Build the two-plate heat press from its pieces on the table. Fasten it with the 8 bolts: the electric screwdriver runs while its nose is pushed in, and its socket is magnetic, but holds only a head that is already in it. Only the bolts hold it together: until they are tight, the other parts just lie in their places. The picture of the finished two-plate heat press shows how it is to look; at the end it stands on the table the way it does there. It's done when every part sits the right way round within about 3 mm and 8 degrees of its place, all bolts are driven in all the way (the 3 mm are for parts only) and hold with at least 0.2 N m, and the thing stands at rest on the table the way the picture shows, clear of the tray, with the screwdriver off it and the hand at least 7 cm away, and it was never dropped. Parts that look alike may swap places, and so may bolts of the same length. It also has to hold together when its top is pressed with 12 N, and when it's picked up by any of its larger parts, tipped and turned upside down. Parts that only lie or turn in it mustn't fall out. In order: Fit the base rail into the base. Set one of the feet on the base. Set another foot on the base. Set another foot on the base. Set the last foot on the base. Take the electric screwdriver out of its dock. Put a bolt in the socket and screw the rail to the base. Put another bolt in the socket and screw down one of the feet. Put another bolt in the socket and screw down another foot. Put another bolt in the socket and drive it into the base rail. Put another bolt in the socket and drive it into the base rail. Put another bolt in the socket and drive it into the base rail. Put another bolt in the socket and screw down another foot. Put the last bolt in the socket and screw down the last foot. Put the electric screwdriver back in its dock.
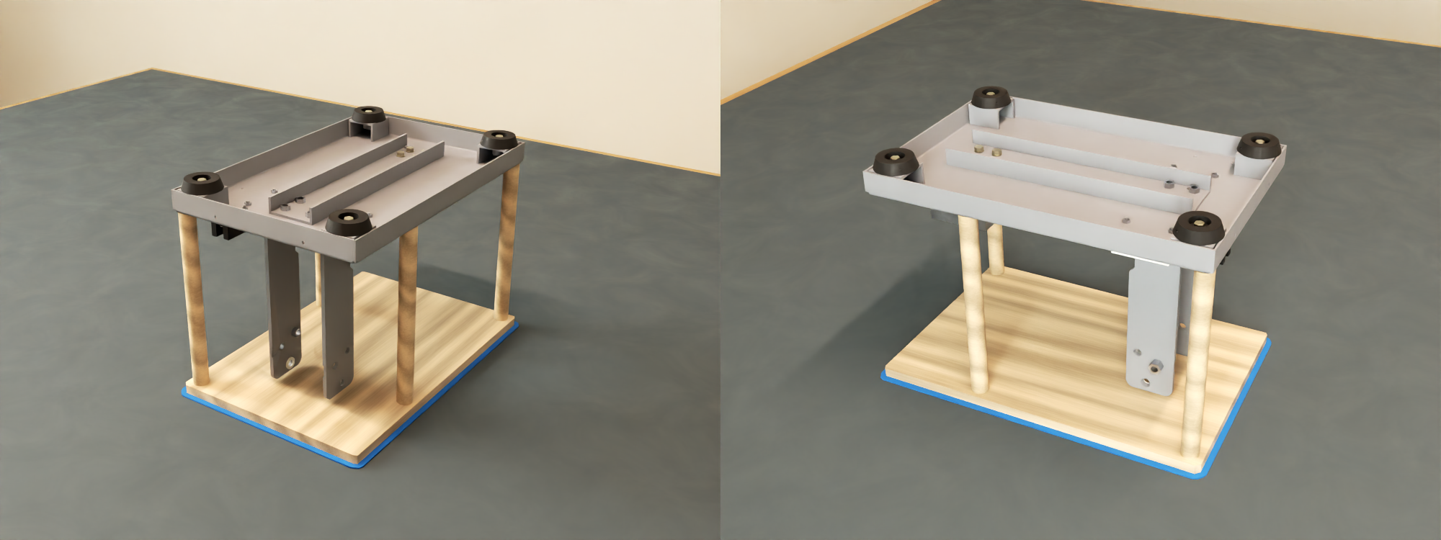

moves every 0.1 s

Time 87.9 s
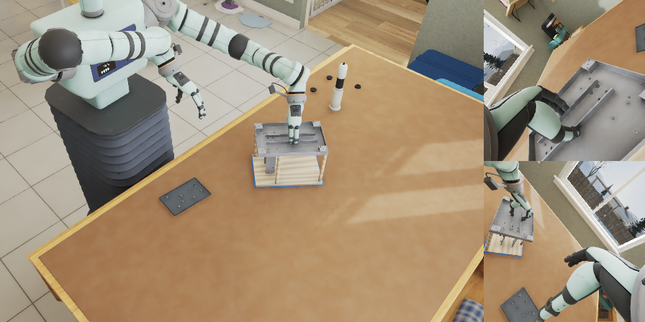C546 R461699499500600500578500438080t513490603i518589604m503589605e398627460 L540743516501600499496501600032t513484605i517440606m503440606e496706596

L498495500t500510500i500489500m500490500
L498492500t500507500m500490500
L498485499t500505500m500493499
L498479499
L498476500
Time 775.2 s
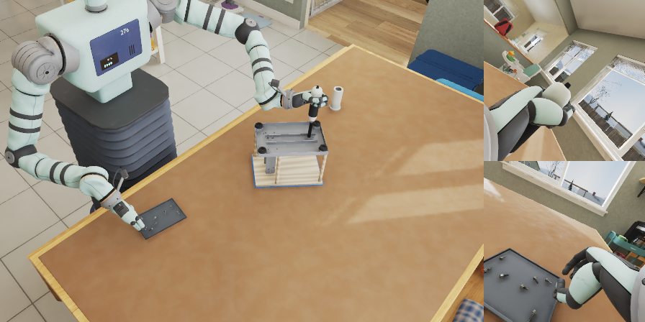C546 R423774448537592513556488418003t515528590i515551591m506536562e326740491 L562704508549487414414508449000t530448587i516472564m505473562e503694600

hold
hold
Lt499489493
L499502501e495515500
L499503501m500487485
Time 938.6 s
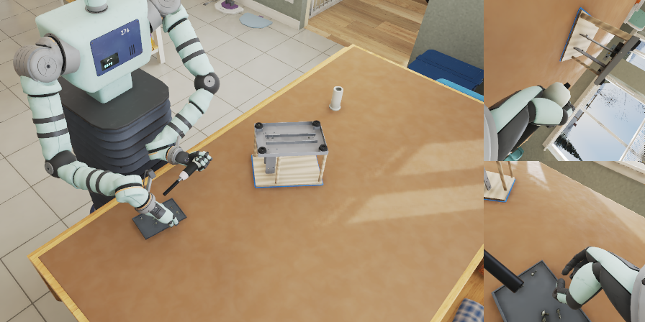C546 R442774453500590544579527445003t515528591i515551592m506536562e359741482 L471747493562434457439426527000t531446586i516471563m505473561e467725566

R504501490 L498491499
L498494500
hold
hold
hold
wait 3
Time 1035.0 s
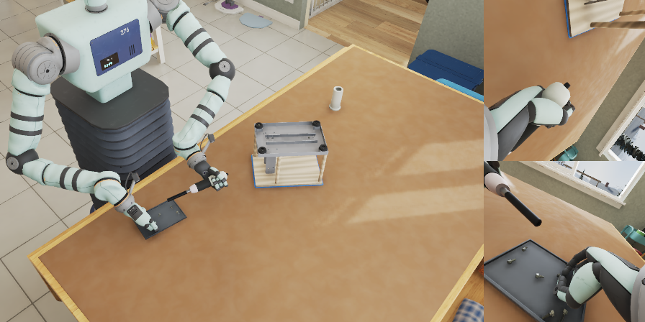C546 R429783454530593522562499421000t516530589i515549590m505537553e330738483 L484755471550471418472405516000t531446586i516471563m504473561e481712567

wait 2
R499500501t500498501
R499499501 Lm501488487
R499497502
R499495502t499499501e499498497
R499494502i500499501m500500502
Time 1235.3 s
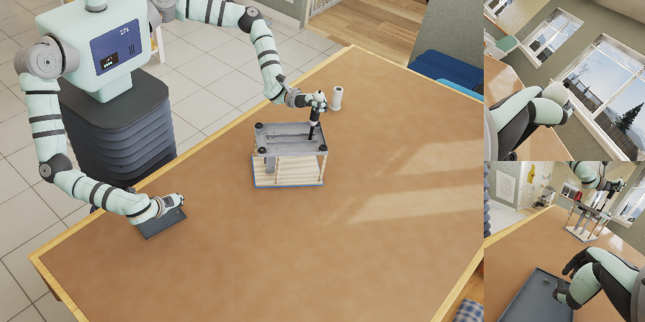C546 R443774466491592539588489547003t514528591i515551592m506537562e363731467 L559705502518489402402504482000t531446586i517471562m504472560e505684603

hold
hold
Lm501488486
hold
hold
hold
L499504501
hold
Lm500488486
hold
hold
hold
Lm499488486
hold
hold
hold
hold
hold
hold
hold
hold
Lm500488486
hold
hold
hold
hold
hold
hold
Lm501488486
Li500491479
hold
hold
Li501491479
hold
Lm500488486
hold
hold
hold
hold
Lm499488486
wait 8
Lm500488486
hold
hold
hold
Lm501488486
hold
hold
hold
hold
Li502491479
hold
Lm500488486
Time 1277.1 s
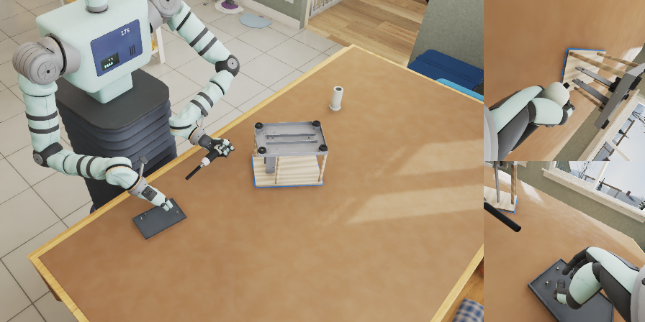C546 R438775468525593528576499435003t514528591i515551592m505536562e342747499 L490754510576466445464407508000t531446586i516471561m505472560e485723589

R498488499
hold
hold
hold
R500498501 Lm501489487
hold
hold
hold
hold
hold
hold
hold
hold
hold
hold
hold
hold
hold
Li502491480
hold
hold
hold
hold
hold
hold
hold
hold
hold
hold
hold
hold
hold
hold
hold
hold
hold
hold
hold
hold
hold
hold
Li501491480
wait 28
Li502491480m500488487
hold
hold
hold
hold
hold
hold
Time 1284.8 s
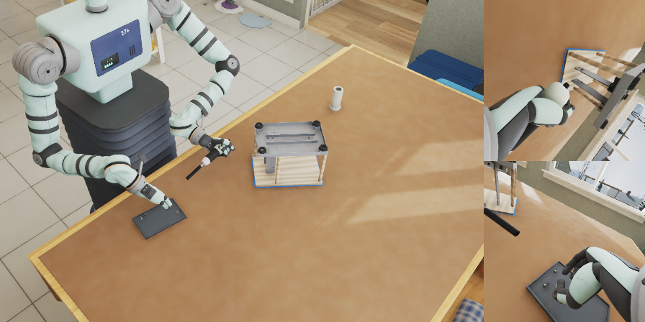C546 R438773468525593528576499435003t514528591i515551592m505536562e342747498 L490754510576466445464407508000t531446586i517471561m505472560e485723589

R499499500500499499500
R500499500500494499500
R501499500500489499500
R501499500500486499500e499494482
R501499499500483498500
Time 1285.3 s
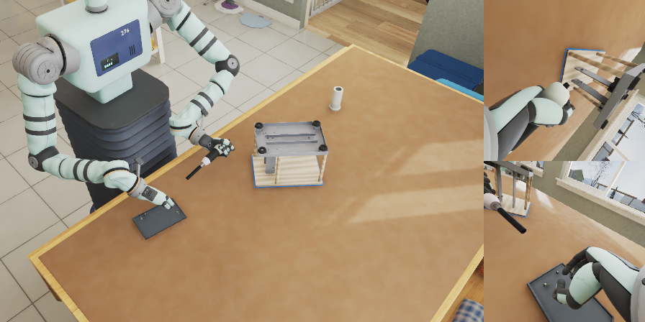C546 R439773468521592532587498450003t514528591i515551592m505536562e341745492 L490754510576466445464407508000t531446586i517471561m505472560e485723589

R502498499500482498500
R502498500500482498500
R501499500500482498500 L499498501
R501499499500483498500
R502498499500483498500
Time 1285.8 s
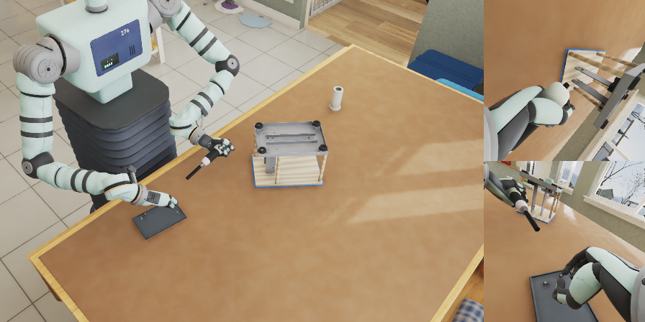C546 R439773467513592537597495478003t514528591i515551592m505536562e342740480 L490754510576466445464407508000t531446586i517471561m505472560e485723589

R502499500500482498500
R502499500500482498500
R502499500500482498500 Li501491480
R502499500500483498500
R502498500500483498500
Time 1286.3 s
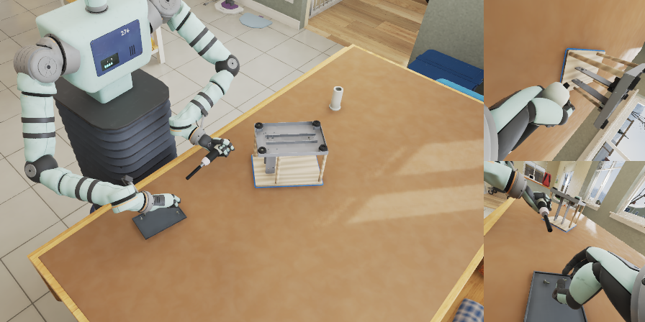C546 R441774467504592540599491512003t514528591i515551592m505536562e349736472 L490754510576466445464407508000t531446586i516471561m505472560e485723589

R502498500499482498500
R502499500499483499500
R502499500500485499500
R501498501500488499500
R500498501
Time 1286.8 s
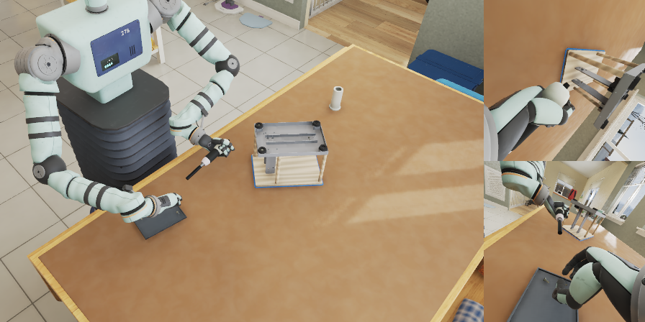C546 R442774467494592539590488541003t514528591i515551592m505536562e357732467 L490754510576466445464407508000t531446586i516471561m505472560e485723589

R500499501500498500500
R499499501
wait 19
Li502491480
hold
hold
Lm501488487
hold
hold
hold
hold
hold
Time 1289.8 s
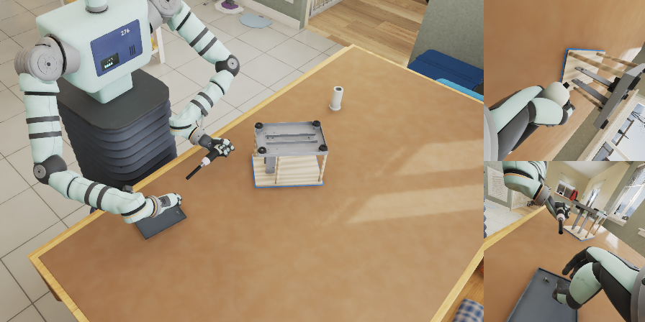C546 R441774467494592539590488542003t514528591i515551592m505536562e358732467 L490754510576466445464407508000t531446586i517471561m505472560e485723589

Lm500488487
hold
hold
hold
hold
hold
Li501491480m499488487
hold
hold
hold
hold
hold
hold
Lm501488487
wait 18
Lm500488487
hold
hold
hold
hold
hold
hold
hold
Li502491480
hold
hold
hold
hold
hold
hold
L501497503
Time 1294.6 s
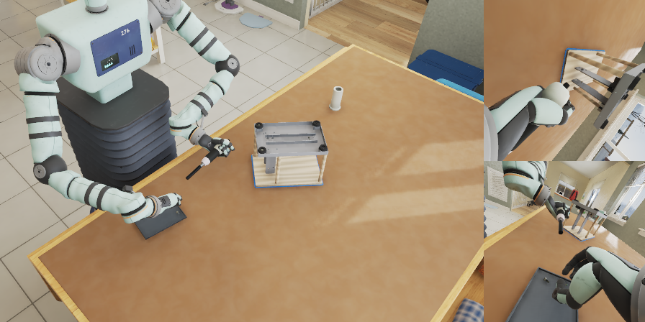C546 R441774467494592539590488542003t514528591i515551592m505536562e358732467 L490754510576466445464407508000t531446586i517471561m505472560e485723589

L504494507
L510489513
L517483521e517485520
L521475525502500498500
L518466522506501494500
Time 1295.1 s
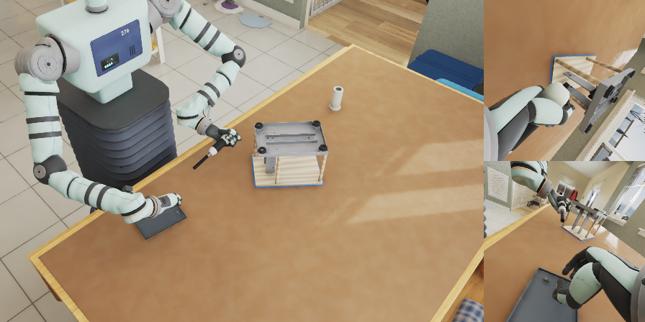C546 R441774467494592539590488542003t514528591i515551592m505536562e358732467 L497747518576466444463407506000t531446586i517471561m505472560e492717598

L512460515509502490500e517475512
L505459507510502487500
L500460502511502486500
L498461500512502486500e510480495
L499461500512502486500i501491480
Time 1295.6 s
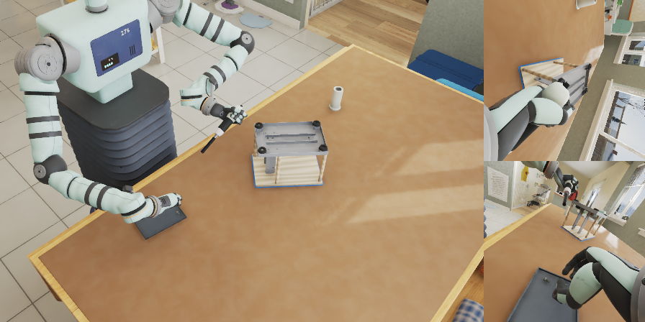C546 R441774467494592539590488542003t514528591i515551592m505536562e358732467 L499726522565463433443418490000t531446586i517471561m505472560e499705601

L499461500512503486500
L499461500512503486500e508478497
L499461500511502486500
L499462499511502486500
L498461500511503486500e507474500
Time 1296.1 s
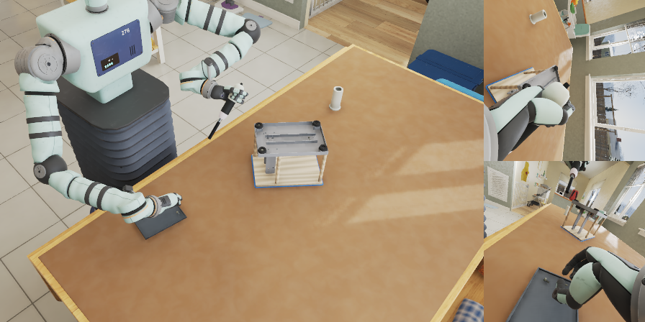C546 R441774467494592539590488542003t514528591i515551592m505536562e358732467 L499706521551465422423440477000t531446586i516471561m505472560e503693601

L497461500512503486500
L497462499512503487500m499488487
L494466497511503487500
L488475491511503486500e501484488
L482485484512502486500
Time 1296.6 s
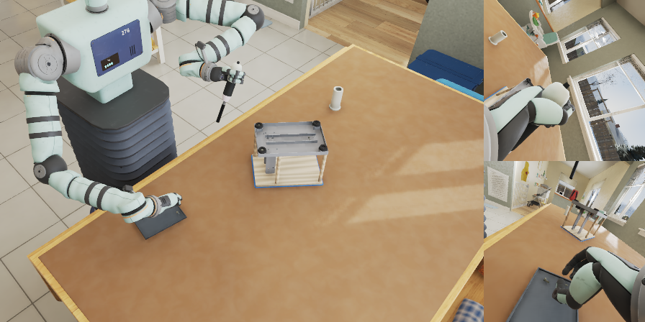C546 R441774467494592539590488542003t514528591i515551592m505536562e358732467 L497689519539471412411465472000t531446586i516471561m504472560e506680599

L476492479512502487500
L473496476512503487500m501488487
L472498476512503486500e492517475
Re503502503 L475499480511503487500e491526483
L482499487508502491500e493521489
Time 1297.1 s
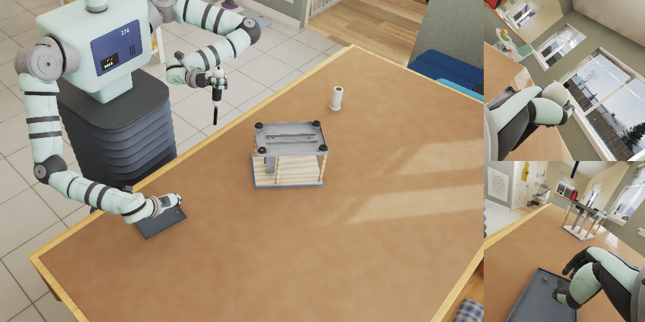C546 R441774466494592539590488542003t514528591i515551592m505536562e358732468 L484687506529483406404496472000t531446586i516471561m505472560e502687585

L488499493505502495500
hold
hold
L499498501501500500500
hold
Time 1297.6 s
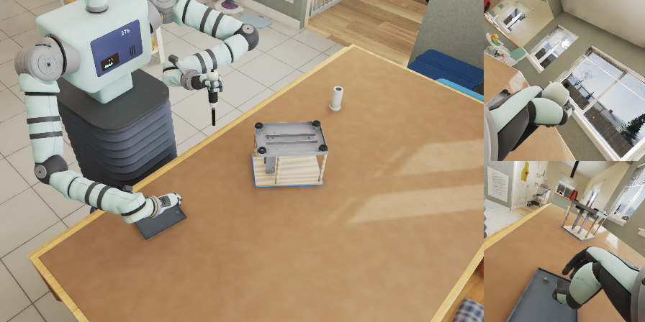C546 R441774467494592539590488542003t514528591i515551592m505536562e358733468 L480688503526488404404504474000t531446586i516471561m505472560e501690583

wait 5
Li502491480
hold
R499499502498500500500t500499500
R499500505494501499500t501502499i501497499m500500499
R498502507490501499500t501506497i501493497m500500497
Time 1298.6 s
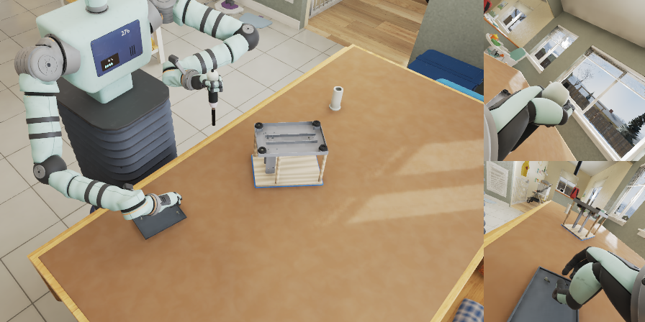C546 R441775468495594534590490542002t515528590i515550591m505536562e357733469 L480688503526488404404504474000t531446586i517471561m505472560e501689583

R497504510487501498500t501512494i502489494
R497506512485501498500t501511495i502490495m500500497
R497506512484501498500t501510495i502491495m500500497
R498505511485501497500t501506498i501495499
R498504510487500498500m500500497
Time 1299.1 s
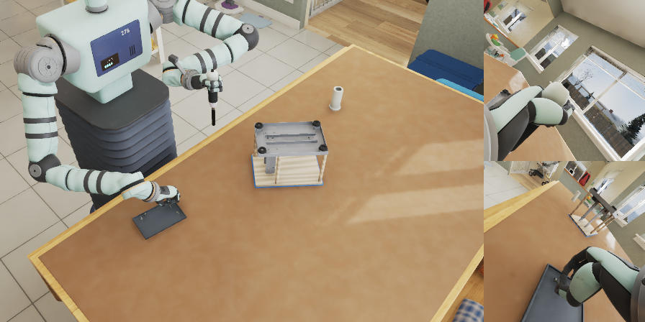C546 R440778472499600509591497542000t515535588i517543589m505537557e350737474 L480688503526488404404504474000t531446586i517471561m505472560e501689583

R498503507490500499500t500497502i499504503m500500499
R499501504495500499500m500500505
R499499502 Li501491480
Rm500500505
hold
hold
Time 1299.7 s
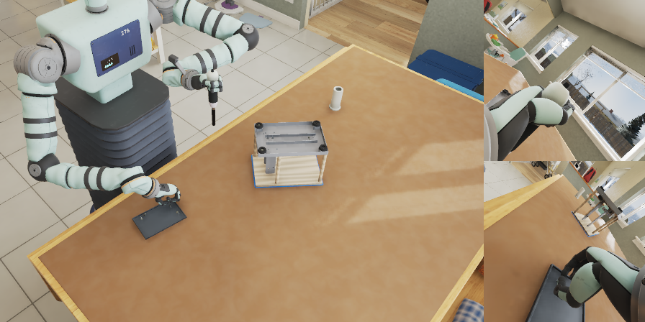C546 R440779473500600500591500542000t515532590i516547592m505536562e349738476 L480688503526488404404504474000t531446586i516471561m505472560e501689583

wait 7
R499500501
R499502501
R499504501
R500504501499500500500
R499503500
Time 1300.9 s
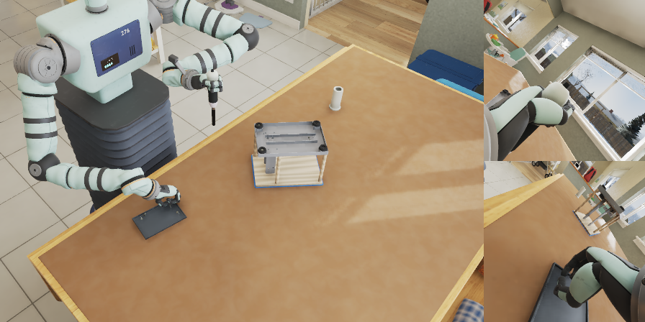C546 R440782473500600500591500542000t515532590i516547592m505536562e349739477 L480688503526488404404504474000t531446586i516471561m505472560e501689583

R498502499
R498501497
R497499496
R496499495
R497499495t500498500i500501500
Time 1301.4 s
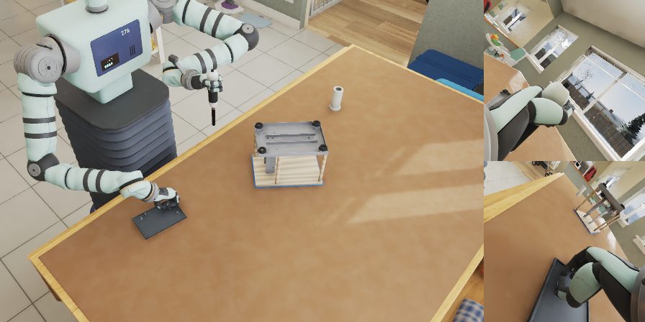C546 R439783471500600499591500542000t515532590i516547592m505536562e348739476 L480688503526488404404504474000t531446586i516471561m505472560e501689583

R498498497t499496500i499504500
hold
R499495501
R499492501i500501500
R500490499503501500500
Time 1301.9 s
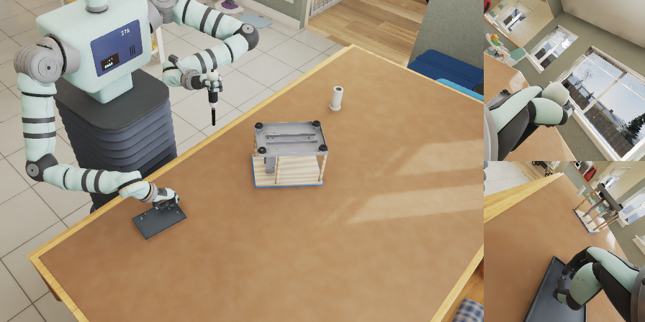C546 R438781470500600499591500542003t514528590i515551592m505536562e347738475 L480688503526488404404504474000t531446586i516471561m505472560e501689583

R501489496508501501500
R501490494512501502500
R500491492515501502500
R501491492516501502500
R501491492515501502500
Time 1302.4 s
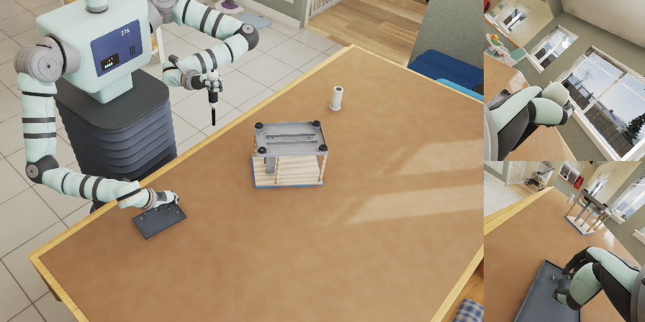C546 R439777468497598519592495540003t514528590i515551592m505536562e351734470 L480688503526488404404504474000t531446586i516471561m505472560e501689583

R500491493513500501500
R500493495511500501500
R500495497507501501500
R500497499503501500500
hold
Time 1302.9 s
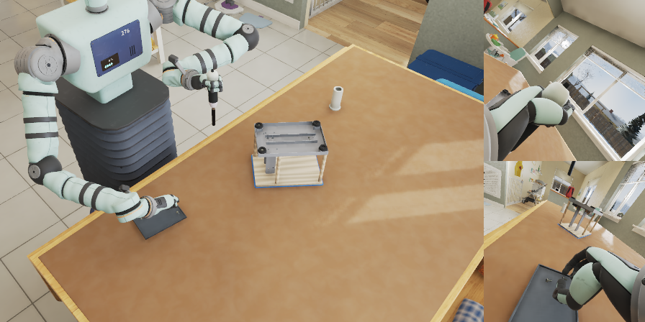C546 R439774465496592538592489537003t514528590i515551592m505536562e354732467 L480688503526488404404504474000t531446586i516471561m505472560e501689583

hold
hold
hold
hold
hold
hold
hold
Lm499488487
hold
hold
hold
hold
Lm501488487
hold
hold
hold
hold
hold
hold
hold
hold
hold
Li502491480
hold
hold
hold
hold
hold
hold
hold
hold
hold
Li501491480
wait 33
Lm499488487
hold
hold
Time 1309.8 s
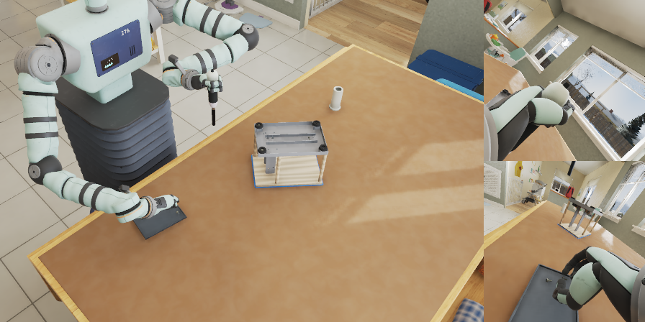C546 R439774465496592538592489537003t514528590i515551592m505536562e354732467 L480688503526488404404504474000t531446586i516471561m504472560e501689583

hold
hold
Lm501488487
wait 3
R500498501500499500500
R501498502500495501500
R502498502499491501500
R504498502498487501500
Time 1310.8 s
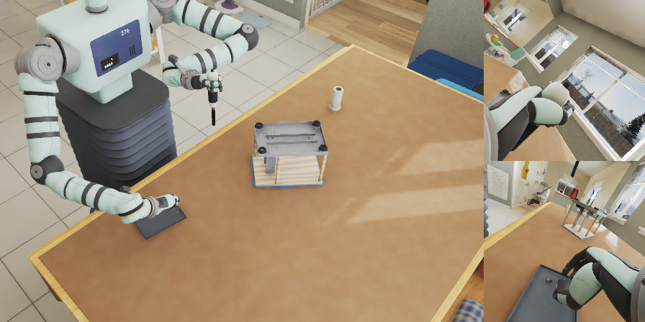C546 R440774465492592538589490544003t514528590i515551592m505536562e357731466 L480688503526488404404504473000t531446586i516471561m505472560e501689583

R505498503498484502500
R505498503499482502500
R504498503498482502500
R504498503498483502500
R505498503498483502500
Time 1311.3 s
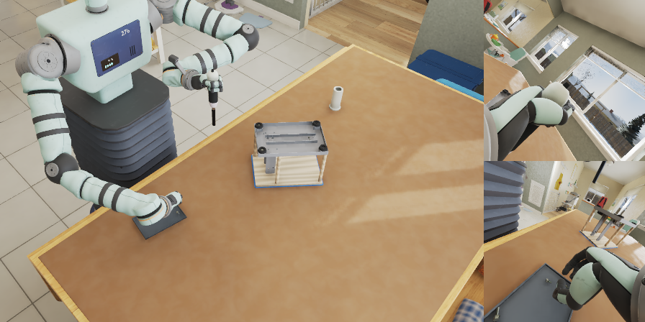C546 R442774466478593530571494570003t514528590i515551592m505536562e371726463 L480688503526488404404504473000t531446586i516471561m505472560e501689583

R504498503498484502500
R503498502499487502500 Li502491480
R502498502499492501500
hold
hold
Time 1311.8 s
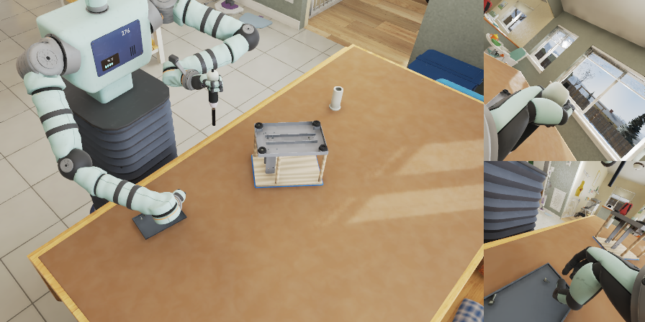C546 R443774467470593523556497583003t514528590i515551592m505536562e380722463 L480688503526488404404504474000t531446586i517471561m505472560e501689583

hold
hold
hold
hold
hold
hold
Li501491480
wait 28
Lm499488488
hold
hold
hold
hold
Lm501489487
hold
hold
hold
hold
hold
hold
hold
hold
hold
hold
hold
hold
hold
hold
hold
Li502491480
hold
hold
hold
hold
hold
hold
hold
hold
hold
hold
Li501491480m500489486
hold
hold
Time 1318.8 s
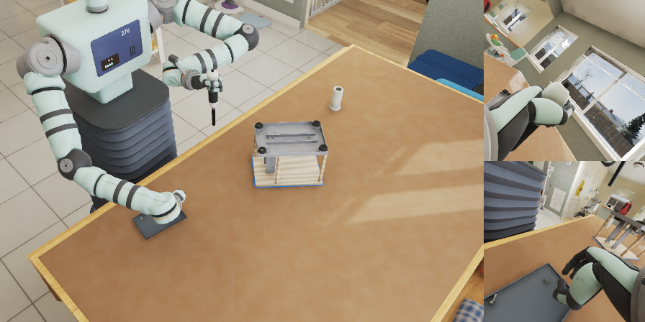C546 R443774467470593523556497583003t514528590i515551592m505536562e380722463 L480688503526488404404504474000t531446586i516471561m505472560e501689583

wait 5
R498500502
R496505504
R493510505500501500500 Lm500488487
R492512506
R492513506500502500500
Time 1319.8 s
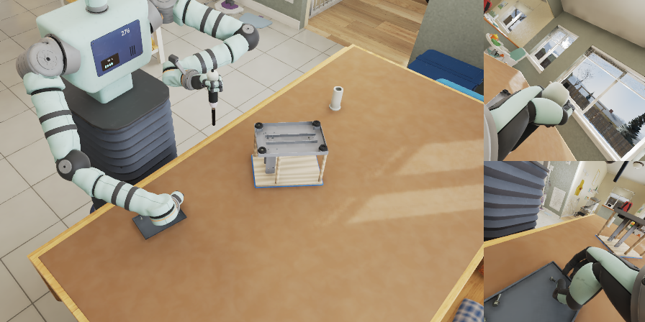C546 R441778468471593524557497582003t514528590i515551592m505536562e377724464 L480688503526488404404504474000t531446586i516471561m504472560e501689583

R495511504
R497509502
R498508502
R499506501
Rt500500501
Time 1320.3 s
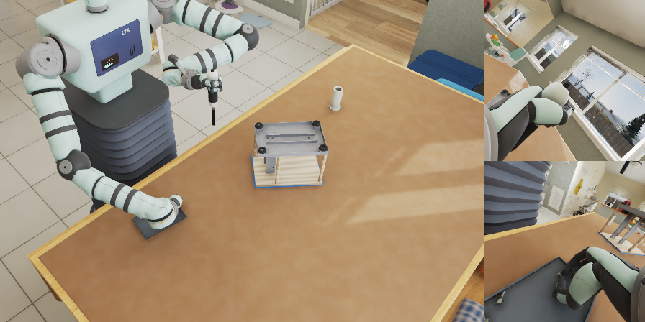C546 R440783469471593524558497581003t515528589i515551591m505536562e377726466 L479687503526488404404504474000t531446586i516471561m504472560e501689583

Rt500500502
hold
Rt499500503
R498503502
Rt498499503i499501501
hold
Rt499500502i500499501
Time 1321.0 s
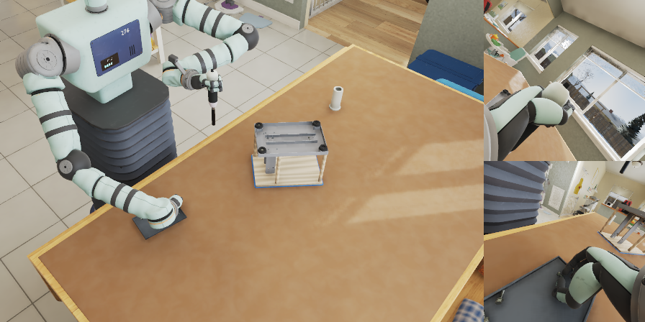C546 R440783469471593524558497581002t516529590i515551591m505536562e377726466 L479688503526488404404504474000t531446586i516471561m504472560e501689583

Rt499501500i500498499
Rt500503499i501496498m500500498
Rt500505498i501495497m500500497
hold
Rt499503500i500497500m500500497
Rm500500497
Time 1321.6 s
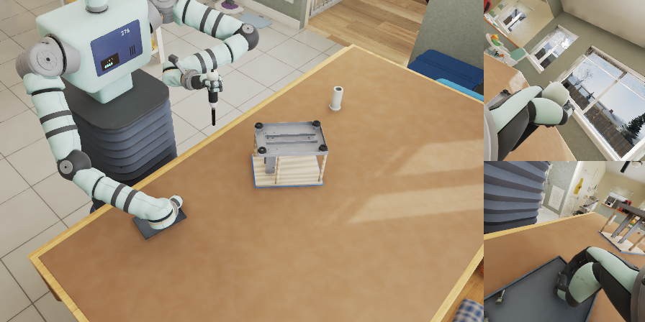C546 R440784469471593524558497581000t516533587i516546588m506536559e377726466 L480688503526488404404504474000t531446586i516471561m504472560e501689583

hold
Rt499502500i500498500m500500497
Rt499503500
Ri500497500m500500497
Lm501488488
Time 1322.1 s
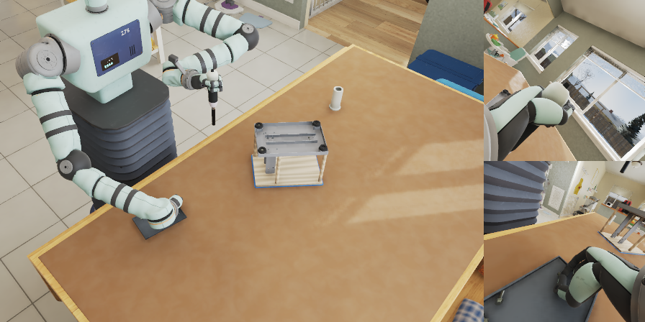C546 R440783469471593524558497581000t516533588i516545589m506536555e377726466 L480688503526488404404504474000t531446586i516471561m504472560e501689583

Rm500501498
Rt499504499
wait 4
Lm500489487
R498501501500500500500 L499500501
R498499501500503500500 L499505501498499502500
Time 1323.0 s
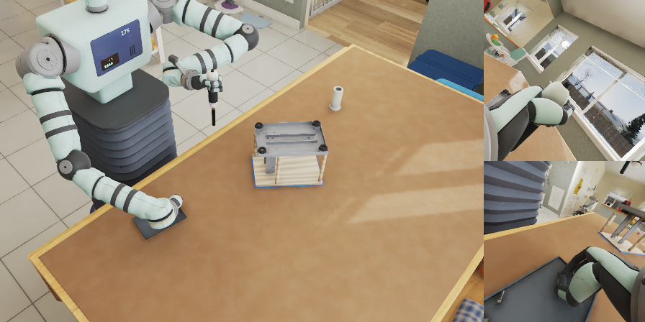C546 R440783469471593524558497581000t516533588i516545590m506537553e377726466 L480688503526488404404504474000t531446586i516471561m505472560e501690583

R498497501499506500500i501496499 L500512500495499506500
R498497500499512501500t500504499i501496498 L500521500492498510500e491529503
R498497499499517501500t501505498e483508503 L499528502489497512500i502491480
R498498499499518501500i501496498 L499531502488497514500
R498498500500518500500 L500532501488497514500m500489487
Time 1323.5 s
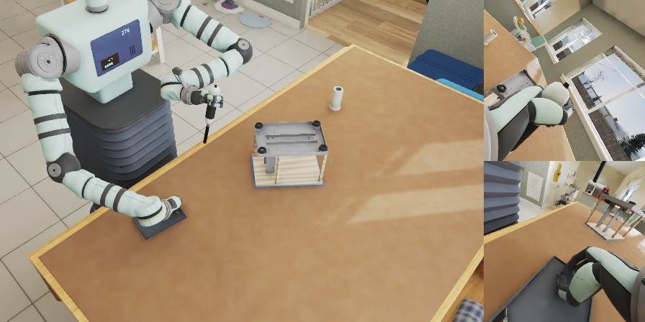C546 R440783469477593529578499563000t515534589i517545591m506537553e369730467 L480702503534476409407478471000t531446586i517471561m505472560e496703584

R498498499500519500500 L501532501488497514500
R499499499500519500500 L501531501489498515500
R499499499500518500500i500495497 L501530501489498515500
R498499499500518499500 L501530502489497514500
R498499500500519499500t501505498 L500530501489497514500e492509495
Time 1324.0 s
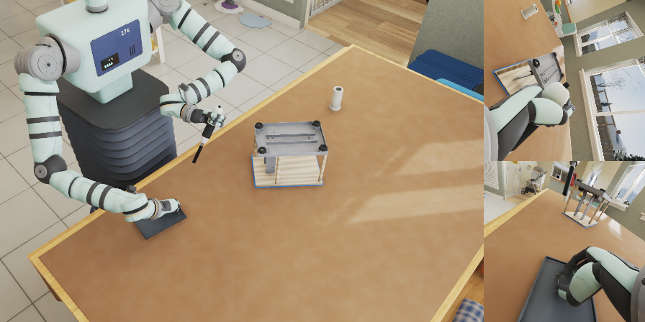C546 R440783468489593536595499531000t515534589i516545591m506537553e357733469 L482720503546466418418448475000t531446586i517471561m505472560e491713583

R499498500500519500500 L500531501489497515500i501491480
R499498500500518500500 L501530501488497515500
R499499500500518500500 L501530502488497515500e493508497
R498499501500518500500 L500530502489497515500
R499499501500519499500 L501529501489497515500m499489487
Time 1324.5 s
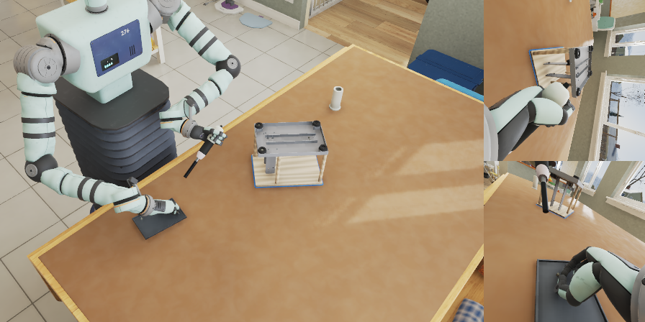C546 R439783467502593538600500497000t516534590i516545591m506537553e348737474 L483738504561462430437424486000t531446586i516471561m505472560e486718581

R499499501500519499500e489510517 L501529501488498515500e492510502
R499499502500518500500 L500529502488498515500
R499498502499518500500 L501529502489497515500
R499498502499518500500 L501528502489498515500e492510504
R499499501500519500500t501505497 L501523502491499512500m501489487
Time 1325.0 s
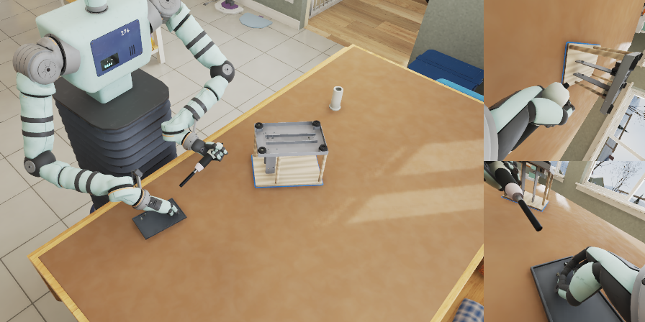C546 R440783467515593535593499462000t516534590i516545591m506537553e342742483 L484755504573465442459409503000t531446586i516471561m504472560e481725583

R499499502500519500500 L500515501494499509500
R499499503499518500500i501495498 L500507501
R499499502499517500500 L500501501499500502500
R500500501500513500500
R500501501500509500500t500504498i500497498
